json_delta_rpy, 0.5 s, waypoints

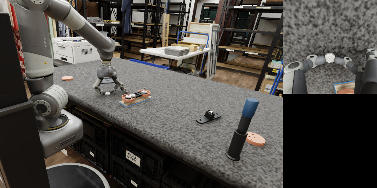R 417 36 7, 2 0 -100, 91 -41 2, 24, tips 0 -25 158, 30 111 168, 0 22 160, -30 111 167. Base. Camera -236 -680 427, 75 53 -40, 60 -80 7

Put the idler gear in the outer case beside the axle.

{"arm": {"position": {"x": -3.0, "y": 10.8, "z": 13.8}, "rotation": {"roll": 0.8, "pitch": 1.2, "yaw": 1.9}, "grip": 0.06, "thumb": {"thumb_x": 0.0, "thumb_y": 9.1, "thumb_z": -4.1}, "index": {"index_x": 0.0, "index_y": -11.4, "index_z": 7.1}, "middle": {"middle_x": 0.0, "middle_y": -14.9, "middle_z": -7.9}, "ring": {"ring_x": 0.0, "ring_y": -11.9, "ring_z": 7.6}}}
